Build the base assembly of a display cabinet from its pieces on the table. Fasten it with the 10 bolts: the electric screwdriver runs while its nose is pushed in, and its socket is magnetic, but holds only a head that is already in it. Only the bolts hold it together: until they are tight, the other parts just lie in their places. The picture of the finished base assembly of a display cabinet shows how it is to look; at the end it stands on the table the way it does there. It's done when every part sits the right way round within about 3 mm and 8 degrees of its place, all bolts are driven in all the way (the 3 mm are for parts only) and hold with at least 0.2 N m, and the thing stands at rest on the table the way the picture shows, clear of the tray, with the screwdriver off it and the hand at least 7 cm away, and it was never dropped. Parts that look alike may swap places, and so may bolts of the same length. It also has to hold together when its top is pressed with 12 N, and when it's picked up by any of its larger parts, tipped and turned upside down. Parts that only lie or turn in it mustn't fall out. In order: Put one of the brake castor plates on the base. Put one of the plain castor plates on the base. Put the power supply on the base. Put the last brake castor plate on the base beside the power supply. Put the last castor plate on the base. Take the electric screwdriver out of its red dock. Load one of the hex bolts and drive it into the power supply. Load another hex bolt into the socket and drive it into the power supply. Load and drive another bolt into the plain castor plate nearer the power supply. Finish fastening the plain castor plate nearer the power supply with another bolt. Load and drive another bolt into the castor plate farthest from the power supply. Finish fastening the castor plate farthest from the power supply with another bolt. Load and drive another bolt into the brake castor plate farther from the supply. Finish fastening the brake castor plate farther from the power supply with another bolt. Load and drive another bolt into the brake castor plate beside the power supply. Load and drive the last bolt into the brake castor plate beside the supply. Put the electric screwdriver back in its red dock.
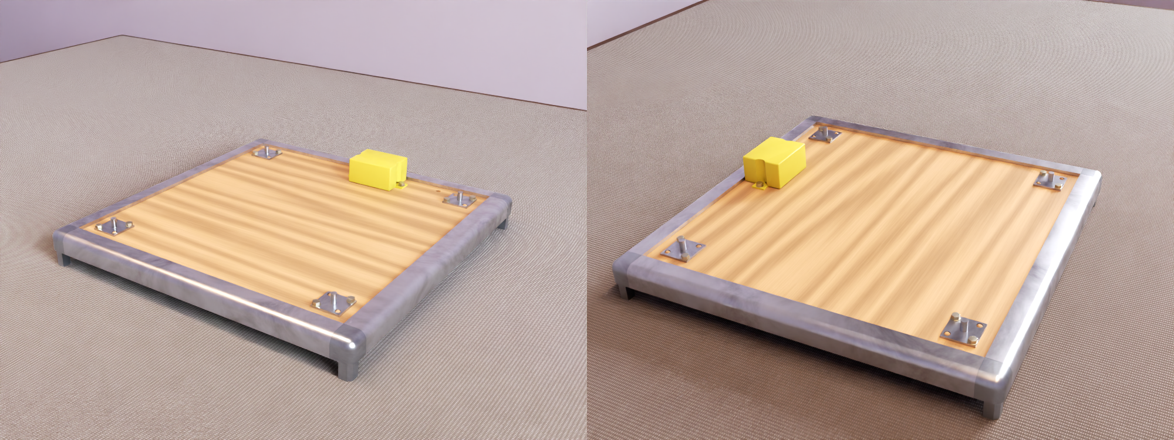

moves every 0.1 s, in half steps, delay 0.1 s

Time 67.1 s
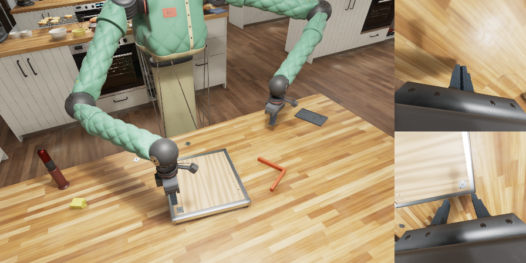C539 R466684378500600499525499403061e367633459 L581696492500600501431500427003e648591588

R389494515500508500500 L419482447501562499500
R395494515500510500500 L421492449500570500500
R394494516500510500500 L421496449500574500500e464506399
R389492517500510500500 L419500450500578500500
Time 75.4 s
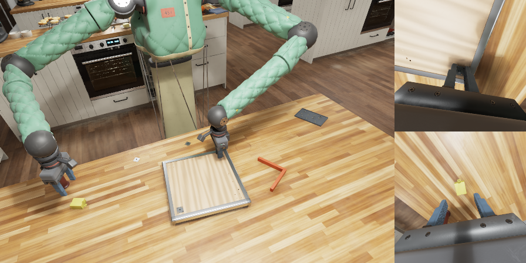C539 R368681389500600500497500400063e299602494 L512702445501600500474501597008e605595514

hold
L501494501
L501488501
L501470501
L499452501
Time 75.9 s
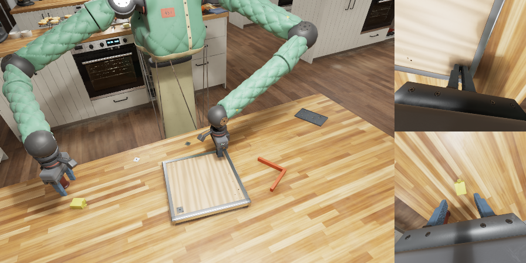C539 R368681389500600500497500400063e299602494 L512701445501600500474501597008e606593514

L496444501
L491448503
L493464501e492484489
L499482501
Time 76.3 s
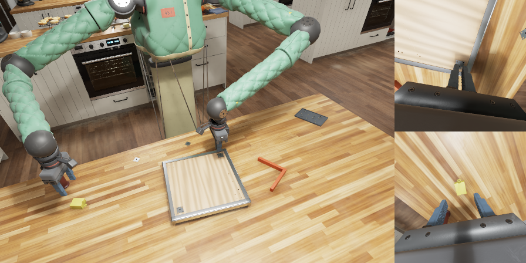C539 R368680389500600500497500400063e299601494 L511691445501600499474501597008e607588514

hold
hold
L500498503
hold
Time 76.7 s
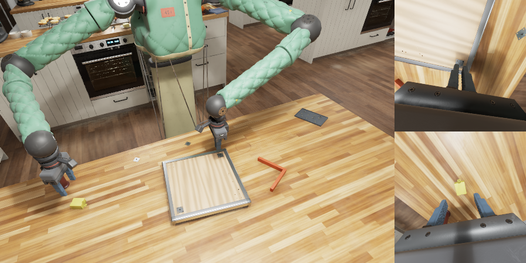C539 R368681389500600500497500400063e299601494 L511690445501600500474501597008e607588513

hold
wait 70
Re509502486
Re506488480
Re508482479
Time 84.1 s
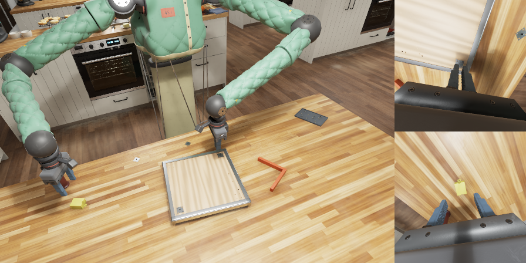C539 R368681389500600500497500400063e299599493 L511690445501600500474501597008e607588513

Re509482480
Re509484480
Re509486480
Re509488480
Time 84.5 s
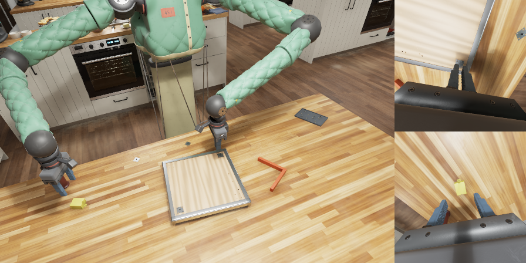C539 R368681389500600500497500400063e298592491 L511690445501600500474501597008e607588513

Re509488480
Re510488482
Re510488482
Re512488480
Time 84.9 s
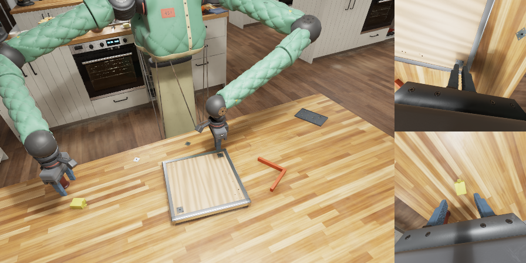C539 R368680389500600499497499400063e298586489 L511690445501600500474501597008e607588513

Re512492480
Re512490480
Re512492480
Re512490480
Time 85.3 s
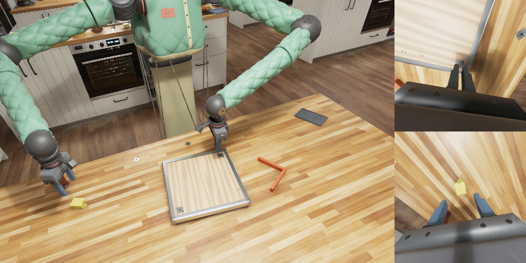C539 R368681389500600500497500400063e298582487 L511690445501600500474501597008e607588513

Re512490480
Re513490482
Re515492481
Re513490479
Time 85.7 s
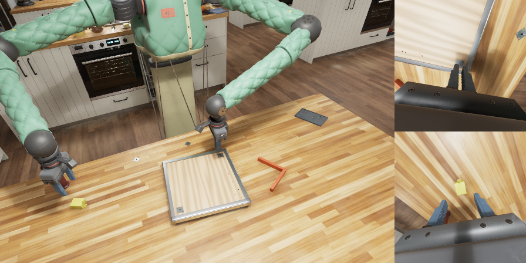C539 R368680389500600499497499400063e299578485 L511690445501600500474501597008e607588513

hold
hold
hold
hold
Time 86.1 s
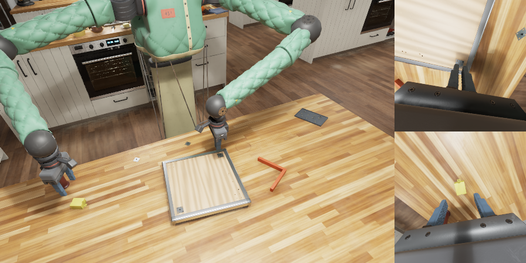C539 R368681389500600499497499400063e299577485 L511690445501600500474501597008e608588513

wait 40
R500498503500500500490
R500516503
R499538501
R496564501500502500500
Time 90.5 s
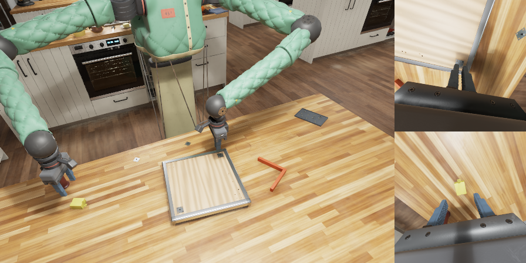C539 R368683389500600500497500400053e300578484 L511690445501600500474501597008e608588513

R493582501e530532471
R496584504
R500574503
R498556504
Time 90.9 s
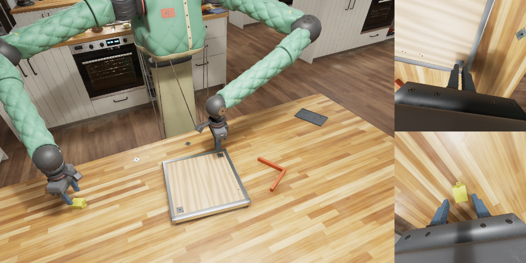C539 R367700389500600500496500400053e304584480 L511690445501600500474501597008e607588513

R500536503
R499516501
hold
hold
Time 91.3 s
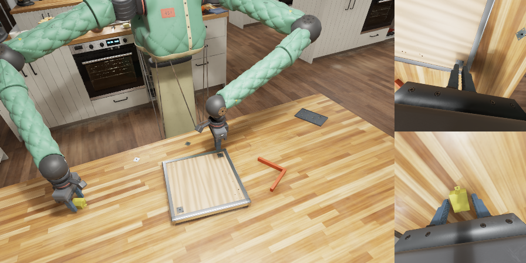C539 R367708389500600500496500400053e305586479 L511690445501600500474501597008e607588513

R500496503499500501460
R501496501500500500460
R501496501500500500460
R501496501500500500490
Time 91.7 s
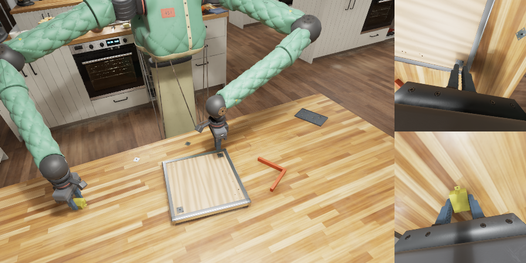C539 R367708389500600500496500400036e305586479 L511690445501600500474501597008e607588513

R501496504500500500490
R501496504500500500490
hold
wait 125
L501498501500500500530
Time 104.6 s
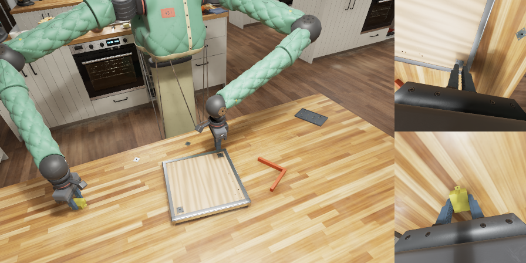C539 R367708389500600500496500400036e305586479 L511690445501600500474501597008e607588513

R501478501 L501492501
R501452501 L500482503
R511424503 L490474513500502500500
R528408506 L471472530500506500500
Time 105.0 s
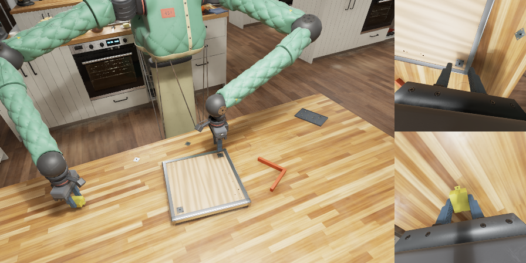C539 R368700389500600500496500400036e303583481 L510687445501600500475500597038e608587513

R556416510500494500500 L452480546500514500500e479496481
R583444517500486500500 L438490557500524500500
R603468521500476500500 L429502562500532500500
R607486519500470500500e546520453 L429508562500536500500
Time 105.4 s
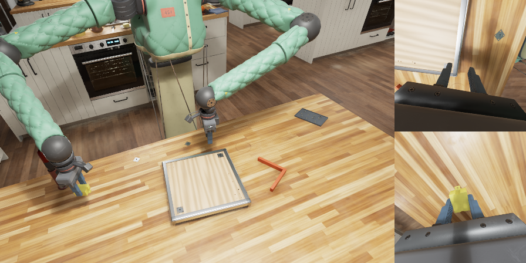C539 R383687392500600500506500400036e305581479 L498685456502600499490501600038e604586510

R610492519500462500500 L428508561500538500500
R608494524500458500500 L431508558500536500500e455510468
R611496527500454500500 L428508561501536501500
R608498524500454500500 L431504558499536501500
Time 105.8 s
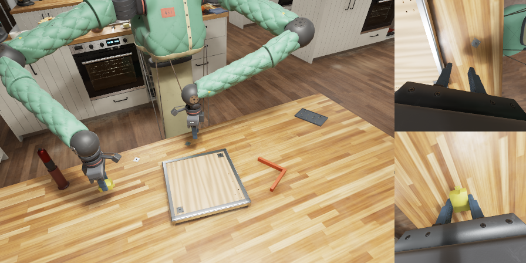C539 R406687396500600500535500406036e313585470 L483688468501600499517500599038e596588504

R607498522500454500500e566526448 L441506551500532500500
R608498521500454500500 L454506541500524500500
R608498524500454500500 L473502526500512500500
R610500528500454500500
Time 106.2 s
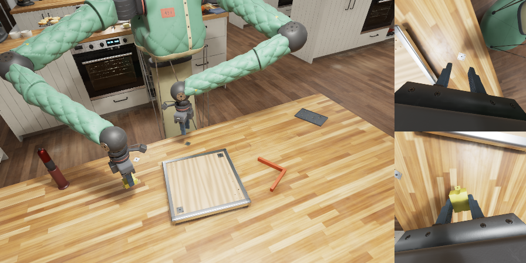C539 R429687400500600500564500423036e326590461 L473689476501600499534501594038e589590500

R610500528499454499500e576522452
R607498525500454500500 Le497498497
R607496522500454500500
R604496522500456500500
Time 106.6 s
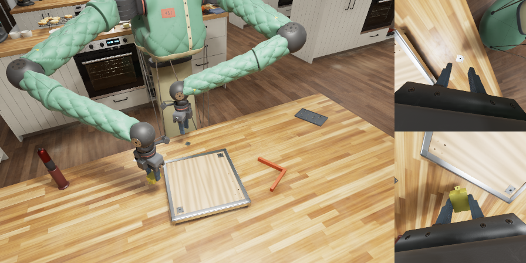C539 R451688405500600500586500449036e341593452 L473689476501600499534501594038e588590499

R604496522500456500500
R606494524500454500500 L500498503
R610494525499454499500e597514463
R607496525499454499500
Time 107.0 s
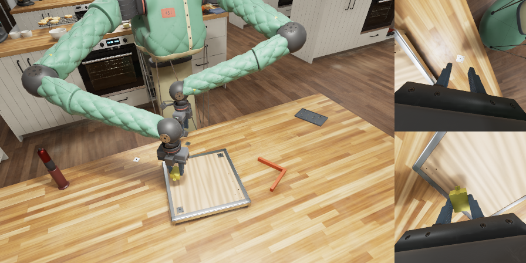C539 R474688409500600500598500480036e358596445 L473689476501600499534501594038e588590499

R608498524500454500500
R607500522500458500500
R603500521500464500500
R600502523500468500500e602512482
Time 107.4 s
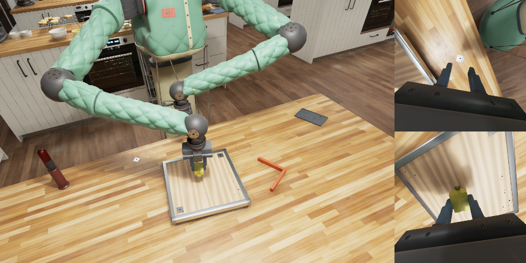C539 R496688414500600500599500511036e377599439 L473689477501600499534501594038e588590499

R587500522500476500500
R569498514499486499500
R541498508499494499500
hold
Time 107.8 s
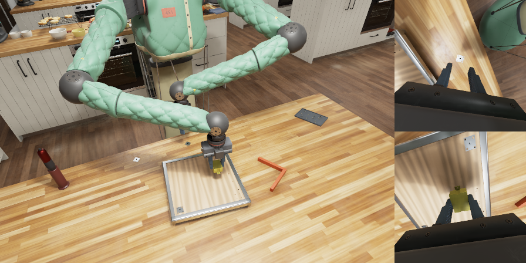C539 R511689416500600500597500523036e390599438 L473689477501600499534501594038e588590499

hold
R500496503
hold
hold
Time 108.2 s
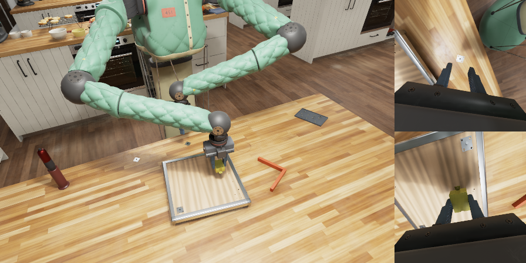C539 R511689417500600500597500523036e391599438 L472689477501600499534501594038e588590499

hold
hold
hold
hold
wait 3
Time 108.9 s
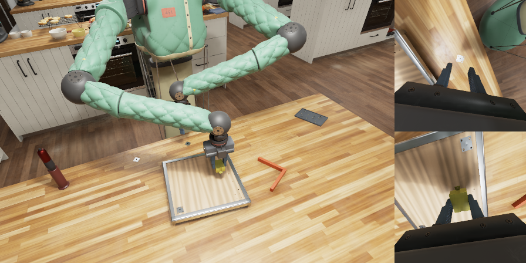C539 R511689416500600500597500523036e391599438 L473689477501600499534501594038e588590499

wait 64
R504498502
R521508496
R540518490500498500500
R554530484
R557536481
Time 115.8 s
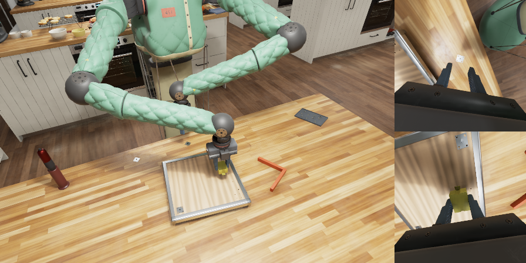C539 R516692415500600501597500524036e399602438 L473689477501600499534501594038e588590499

R543534487
R521524493
R506510500
hold
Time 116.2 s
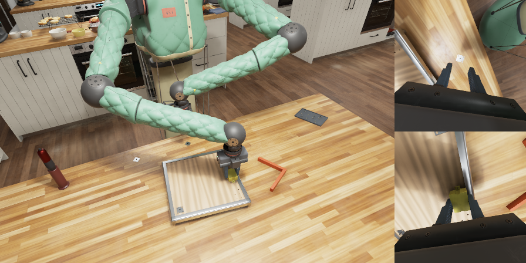C539 R524699412500600501597500524036e406605439 L473689476501600499534501594038e587590499

hold
hold
hold
hold
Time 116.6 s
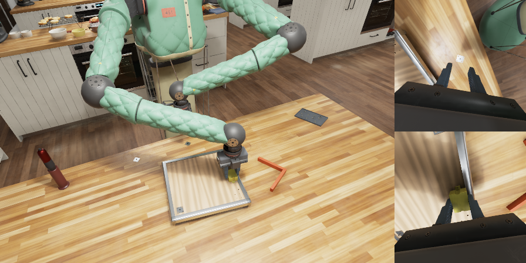C539 R524699412500600500597500524036e406605439 L472689477501600499534501594038e588590499

hold
hold
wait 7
R499498501
R496500501
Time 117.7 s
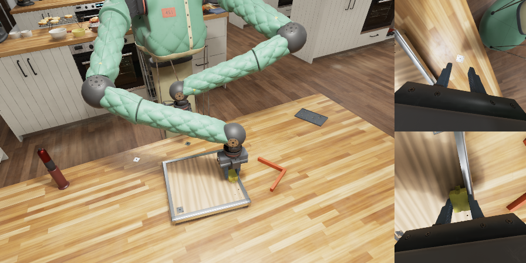C539 R524699412500600500597500524036e406605439 L473689477501600499534501594038e587590499

R496502501
R500502503
hold
hold
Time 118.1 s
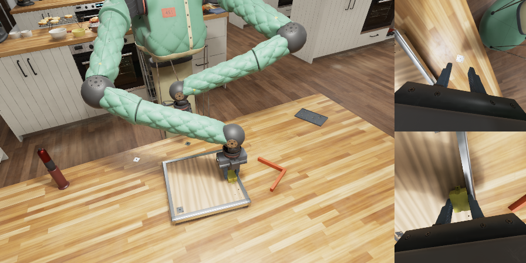C539 R523700412500600500597500524036e405606439 L473689477501600499534501594038e587590499

R500498503
hold
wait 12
R500498503500500500515
R500498503500500500510
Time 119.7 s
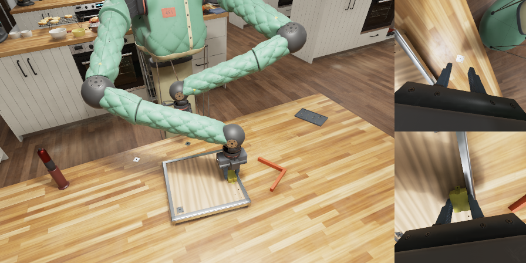C539 R523700412500600500597500524037e405606439 L473689477501600499534501594038e587590499

hold
R503496503
hold
hold
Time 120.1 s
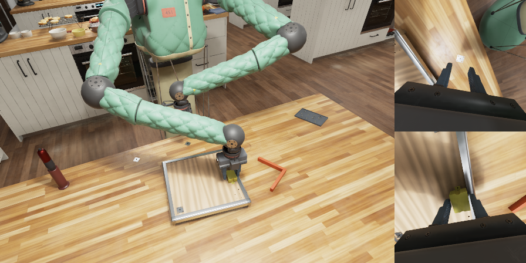C539 R523700412500600500597500524046e405606439 L473689477501600499534501594038e587590499

R500494503
R500486503
R500472503
R501450504
R501434507
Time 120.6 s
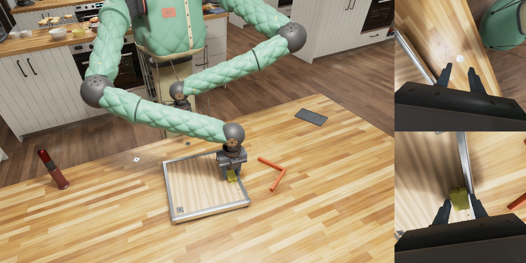C539 R523697412500600500597500524046e404604438 L473689476501600499534501594038e587590499

R503432509
R500448508
R500472506
hold
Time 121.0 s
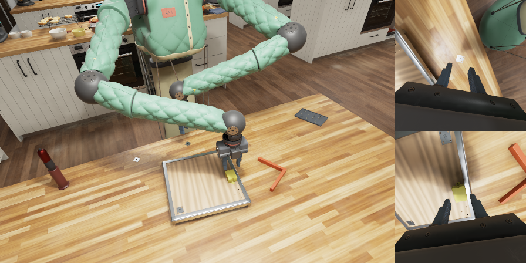C539 R523685413500600500597500524046e402599437 L473689477501600499534501594038e588590499

hold
hold
hold
hold
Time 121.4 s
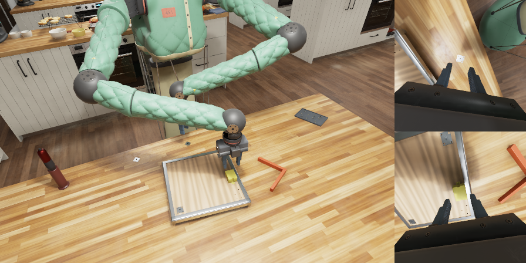C539 R523685413500600500597500524046e402599437 L473689477501600499534501594038e588590499

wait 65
L500498503500502500474
L501510504
L500528506500502500500
L501550507500504500500
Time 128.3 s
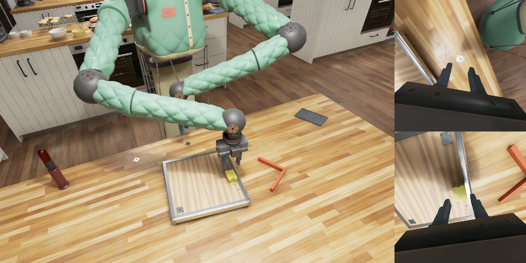C539 R523685413500600500597500524046e402599437 L473691477501600499535500594038e587591499

L503564506499506501500
L504564504499506501500
L504558504500504500500
L503544503e491524503
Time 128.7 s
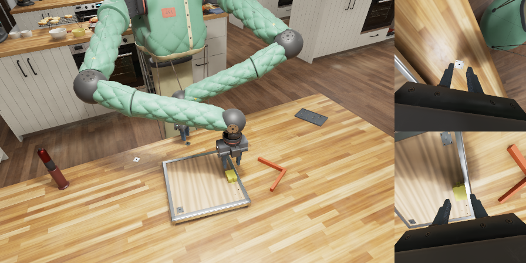C539 R523685413500600500597500524046e402599437 L473704477501600499539501592012e585600501

Re513500499 L501528501
L501514501
hold
hold
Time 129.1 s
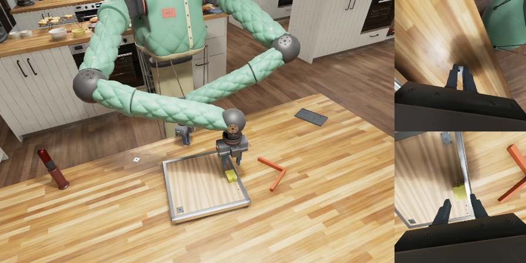C539 R523685413500600500597500524046e402598436 L473710477501600499539500592012e584602501

L500496503499500501488
hold
L501498501500500500500
hold
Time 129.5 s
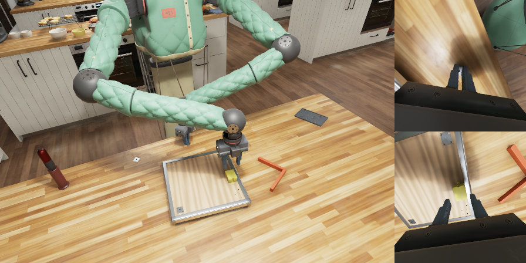C539 R523685413500600500597500524046e402598436 L473710477500600499539501592003e584602501

hold
hold
hold
hold
